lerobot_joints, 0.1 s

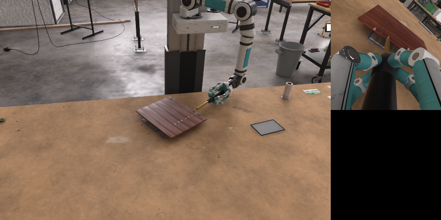R joints -43 86 95 -82 79 -70, 482 58 62, 54 -82 -19, -82 -48 -31, 26, tips 0 -23 145, 19 -8 144, 13 14 144, -9 18 144, -23 -4 145. Torso joints 822. Base. Camera 1743 -397 864, -82 11 -56, 14 99 0
{"j1.pos": -42.7, "j2.pos": 85.9, "j3.pos": 95.0, "j4.pos": -81.6, "j5.pos": 79.1, "j6.pos": -70.5, "grip.pos": 16, "thumb_x.pos": 0.0, "thumb_y.pos": -23.2, "thumb_z.pos": 145.3, "index_x.pos": 18.8, "index_y.pos": -7.8, "index_z.pos": 143.6, "middle_x.pos": 13.0, "middle_y.pos": 13.5, "middle_z.pos": 143.7, "ring_x.pos": -9.5, "ring_y.pos": 18.2, "ring_z.pos": 144.1, "little_x.pos": -23.1, "little_y.pos": -3.5, "little_z.pos": 144.9, "t1.pos": 822.0, "forward.pos": 0.0, "left.pos": 0.0, "turn_left.pos": 0.0}

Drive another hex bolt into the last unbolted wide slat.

{"j1.pos": -41.3, "j2.pos": 86.0, "j3.pos": 95.1, "j4.pos": -83.2, "j5.pos": 79.1, "j6.pos": -70.2, "grip.pos": 7, "thumb_x.pos": 0.0, "thumb_y.pos": -0.4, "thumb_z.pos": 132.1, "index_x.pos": -6.7, "index_y.pos": 2.1, "index_z.pos": 125.7, "middle_x.pos": -4.9, "middle_y.pos": -6.5, "middle_z.pos": 125.6, "ring_x.pos": 5.5, "ring_y.pos": -7.8, "ring_z.pos": 123.1, "little_x.pos": 8.9, "little_y.pos": 1.6, "little_z.pos": 123.9, "t1.pos": 822.2, "forward.pos": 0.0, "left.pos": -0.1, "turn_left.pos": 0.0}
